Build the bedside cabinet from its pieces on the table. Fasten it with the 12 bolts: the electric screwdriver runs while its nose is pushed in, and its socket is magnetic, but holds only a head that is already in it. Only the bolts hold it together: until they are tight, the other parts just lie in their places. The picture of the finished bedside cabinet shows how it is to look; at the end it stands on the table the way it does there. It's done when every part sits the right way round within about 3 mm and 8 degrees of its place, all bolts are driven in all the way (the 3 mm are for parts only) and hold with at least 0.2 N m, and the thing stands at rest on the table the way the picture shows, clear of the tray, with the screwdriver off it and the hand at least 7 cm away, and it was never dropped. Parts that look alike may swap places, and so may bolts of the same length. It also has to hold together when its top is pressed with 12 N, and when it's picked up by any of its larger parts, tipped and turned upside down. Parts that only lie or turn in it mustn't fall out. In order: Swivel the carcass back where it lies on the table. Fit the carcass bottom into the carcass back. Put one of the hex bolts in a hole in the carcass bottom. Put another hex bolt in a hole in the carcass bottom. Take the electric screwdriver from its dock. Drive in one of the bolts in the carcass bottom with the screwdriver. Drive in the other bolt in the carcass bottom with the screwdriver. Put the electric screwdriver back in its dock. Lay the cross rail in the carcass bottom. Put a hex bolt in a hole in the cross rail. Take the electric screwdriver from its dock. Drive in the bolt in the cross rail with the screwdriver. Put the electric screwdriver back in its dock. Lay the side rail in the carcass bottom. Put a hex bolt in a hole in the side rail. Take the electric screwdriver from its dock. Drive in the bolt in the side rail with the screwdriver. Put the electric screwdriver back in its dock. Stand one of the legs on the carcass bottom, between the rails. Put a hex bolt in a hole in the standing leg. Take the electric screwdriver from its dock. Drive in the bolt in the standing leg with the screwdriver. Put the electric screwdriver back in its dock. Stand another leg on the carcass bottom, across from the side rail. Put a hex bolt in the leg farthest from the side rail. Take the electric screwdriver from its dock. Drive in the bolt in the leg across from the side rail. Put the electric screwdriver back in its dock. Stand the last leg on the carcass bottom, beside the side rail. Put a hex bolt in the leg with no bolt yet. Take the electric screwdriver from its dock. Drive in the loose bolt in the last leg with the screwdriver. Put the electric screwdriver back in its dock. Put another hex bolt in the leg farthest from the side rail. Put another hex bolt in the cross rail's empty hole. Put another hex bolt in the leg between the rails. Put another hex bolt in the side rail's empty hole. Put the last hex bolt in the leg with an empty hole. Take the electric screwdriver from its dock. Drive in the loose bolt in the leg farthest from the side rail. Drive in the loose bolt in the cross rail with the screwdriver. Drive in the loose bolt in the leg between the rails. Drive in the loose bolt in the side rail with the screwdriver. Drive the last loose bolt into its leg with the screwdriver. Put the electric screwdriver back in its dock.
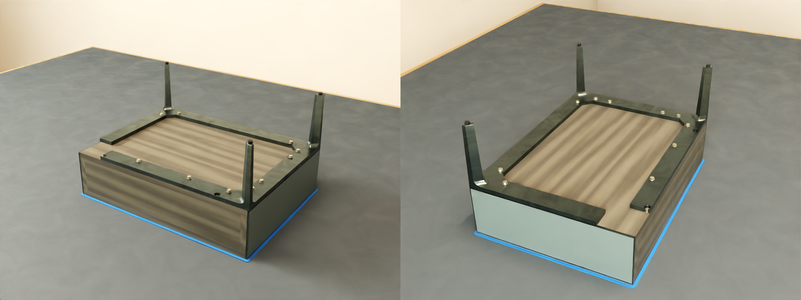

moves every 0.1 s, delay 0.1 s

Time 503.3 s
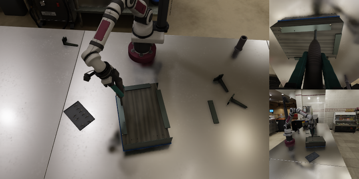C557 R488726390542591498500502600032

hold
hold
hold
hold
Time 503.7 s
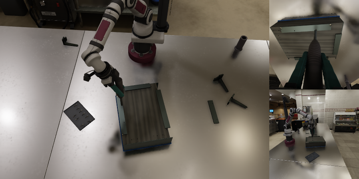C557 R488726390542591498500502600032

hold
hold
hold
hold
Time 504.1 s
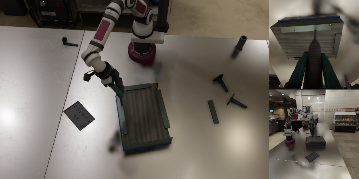C557 R488726390542591498500502600032

hold
hold
hold
hold
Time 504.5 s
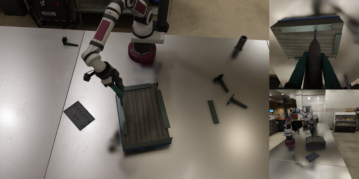C557 R488726390542591498500502600032

hold
hold
hold
hold
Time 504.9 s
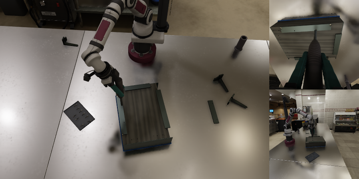C557 R488726390542591498500502600032

hold
hold
R502504502
hold
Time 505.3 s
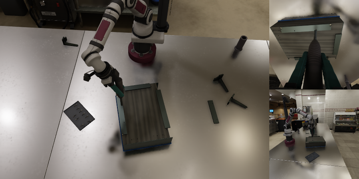C557 R488726390542591498500502600032

hold
hold
hold
hold
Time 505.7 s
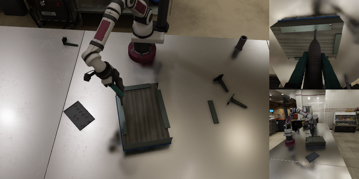C557 R488726390542591498500502600032

hold
hold
hold
hold
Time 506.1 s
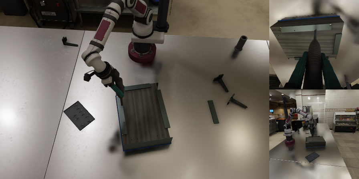C557 R488726390542591498500502600032

hold
hold
hold
hold
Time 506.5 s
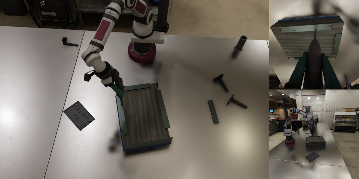C557 R488726390542591498500502600032

hold
hold
hold
hold
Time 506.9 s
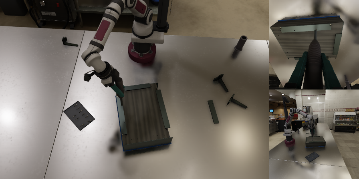C557 R488726390542591498500502600032

hold
hold
hold
hold
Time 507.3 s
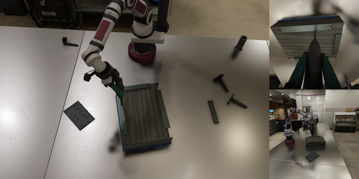C557 R488726390542591498500502600032

hold
hold
hold
hold
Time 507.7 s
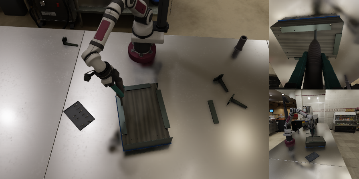C557 R488726390542591498500502600032

hold
hold
hold
hold
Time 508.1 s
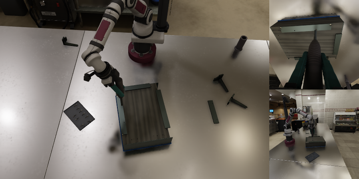C557 R488726390542591498500502600032

hold
hold
hold
hold
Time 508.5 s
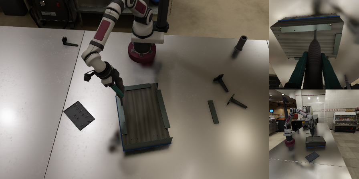C557 R488726390542591498500502600032

hold
hold
hold
hold
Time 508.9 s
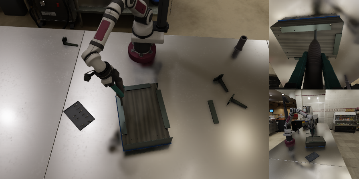C557 R488726390542591498500502600032

hold
hold
hold
hold
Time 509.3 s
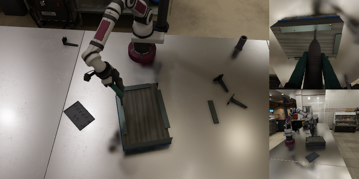C557 R488726390542591498500502600032

hold
hold
hold
hold
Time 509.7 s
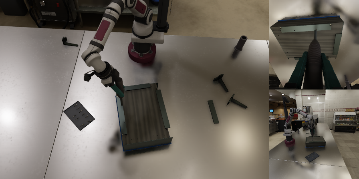C557 R488726390542591498500502600032

hold
hold
hold
hold
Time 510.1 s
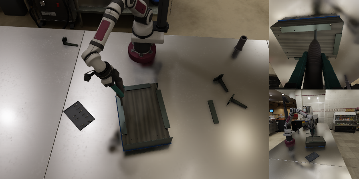C557 R488726390542591498500502600032

hold
hold
hold
hold
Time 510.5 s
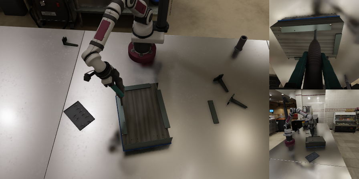C557 R488726390542591498500502600032

hold
hold
hold
hold
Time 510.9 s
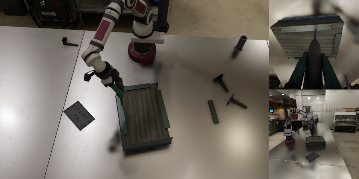C557 R488726390542591498500502600032

hold
hold
hold
hold
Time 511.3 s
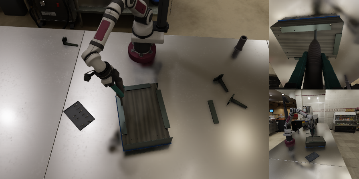C557 R488726390542591498500502600032

hold
hold
hold
hold
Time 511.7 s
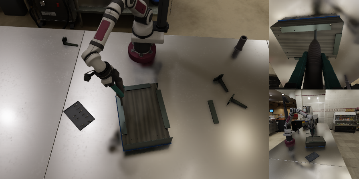C557 R488726390542591498500502600032

hold
hold
hold
hold
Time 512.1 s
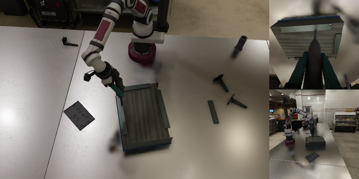C557 R488726390542591498500502600032

hold
hold
hold
hold
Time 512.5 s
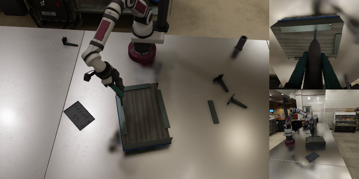C557 R488726390542591498500502600032

hold
hold
hold
hold
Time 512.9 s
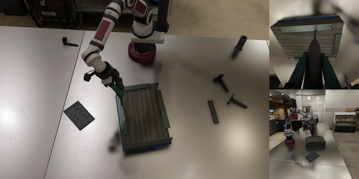C557 R488726390542591498500502600032

hold
hold
hold
hold
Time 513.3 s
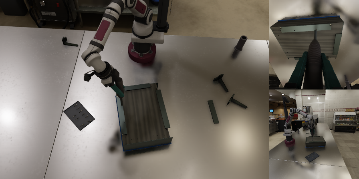C557 R488726390542591498500502600032

hold
hold
hold
hold
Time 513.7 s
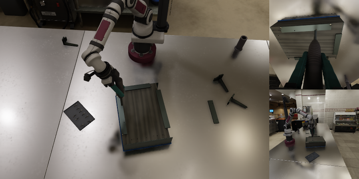C557 R488726390542591498500502600032

hold
hold
hold
hold
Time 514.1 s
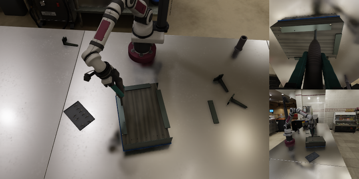C557 R488726390542591498500502600032

hold
hold
hold
hold
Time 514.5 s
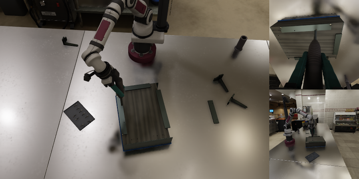C557 R488726390542591498500502600032

hold
hold
hold
hold
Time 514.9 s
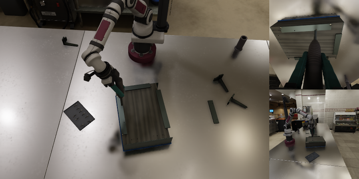C557 R488726390542591498500502600032

hold
hold
hold
hold
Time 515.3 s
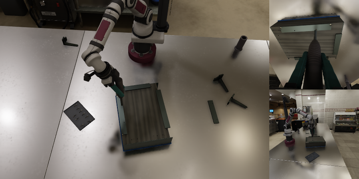C557 R488726390542591498500502600032

hold
hold
hold
hold
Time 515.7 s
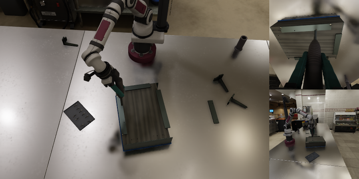C557 R488726390542591498500502600032

hold
hold
hold
hold
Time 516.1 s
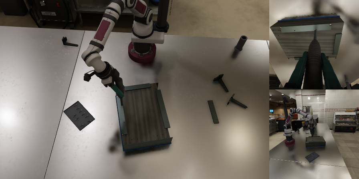C557 R488726390542591498500502600032

hold
hold
hold
hold
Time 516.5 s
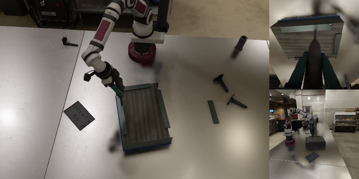C557 R488726390542591498500502600032

hold
hold
hold
hold
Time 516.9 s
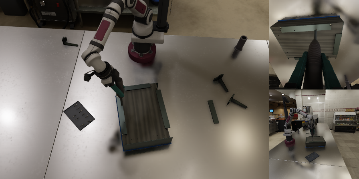C557 R488726390542591498500502600032

hold
hold
R501504502
hold
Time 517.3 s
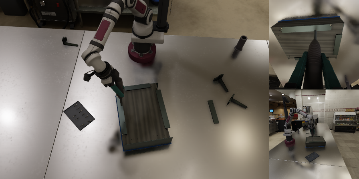C557 R488726390541591498500503600032

hold
hold
hold
hold
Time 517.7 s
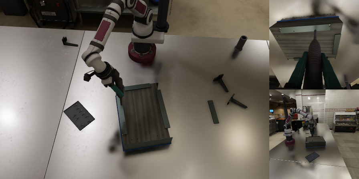C557 R488726391541591499500501600032

hold
R502503500
hold
R502503501
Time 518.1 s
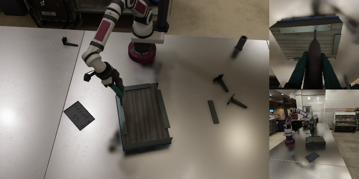C557 R488727391541591499500501600032

hold
R502503501
R502503500
R502503500
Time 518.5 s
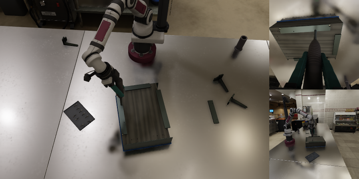C557 R488727391541591499500501600032

hold
R502503501
hold
hold
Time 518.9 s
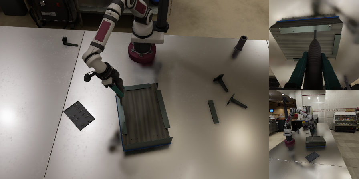C557 R488727391541591499500501600032

R502503500501500498500
hold
hold
R502503501
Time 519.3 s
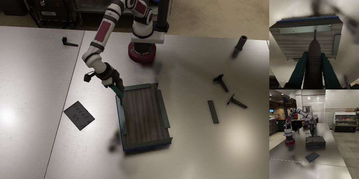C557 R488727391541591500500500600032

hold
hold
R502503501
hold
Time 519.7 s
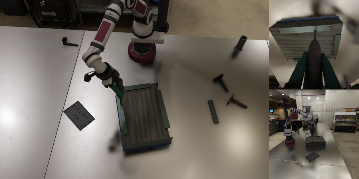C557 R488727391541591499500501600032

hold
R502503500
hold
R502503501
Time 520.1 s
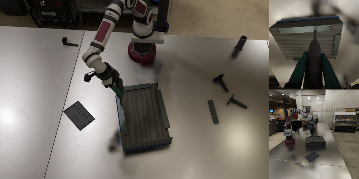C557 R488728391541591499500501600032

R502503501
hold
hold
R502503501
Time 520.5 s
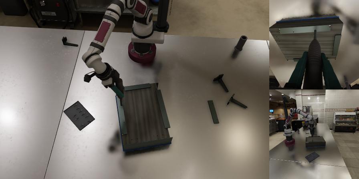C557 R488728391541591499500501600032

hold
hold
hold
R502503501
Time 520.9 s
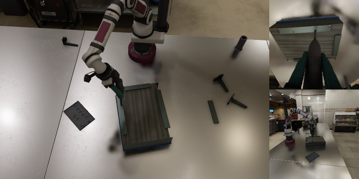C557 R488728391541591499500501600032

hold
hold
R502503500
hold
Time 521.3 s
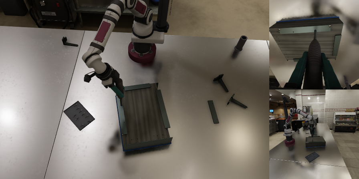C557 R488728391541591499500501600032

hold
R502503501
hold
hold
